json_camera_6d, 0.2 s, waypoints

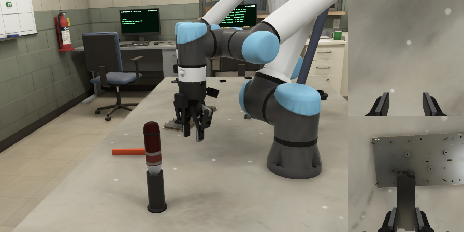R 57 -110 1542, 6 95 32, -53 30 -79, 23. L 54 44 985, 3 95 32, 66 22 -72, 47. Camera 463, -5 -95 -31
{"right": {"position": [0.057, -0.110, 1.542], "rotation": [0.843, 0.126, -0.522, -0.535, 0.298, -0.791], "gripper": 0.023}, "left": {"position": [0.054, 0.044, 0.985], "rotation": [0.753, -0.232, 0.615, 0.657, 0.220, -0.721], "gripper": 0.047}}

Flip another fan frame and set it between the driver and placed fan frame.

{"right": {"position": [0.055, -0.085, 1.497], "rotation": [0.857, 0.122, -0.500, -0.513, 0.290, -0.808], "gripper": 0.017}, "left": {"position": [0.067, 0.062, 0.938], "rotation": [0.781, -0.223, 0.583, 0.623, 0.219, -0.751], "gripper": 0.047}}
